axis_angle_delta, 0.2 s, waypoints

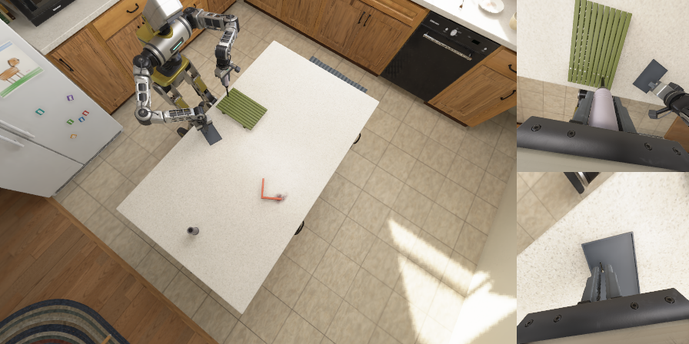R 428 -253 42, -1 0 -100, 43 90 0, 10. L 458 -10 295, 0 -1 -100, -7 -100 1, 34. Base. Camera 1066 -690 1364, -13 27 -95, 85 53 4

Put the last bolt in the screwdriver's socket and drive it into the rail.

right position: -0.1 -0.1 -1.1; rotation: -0.14 -0.72 -0.68 0.2
left position: 0.0 0.0 0.1; gripper: 2.4
base: 0.0 0.0 0.0
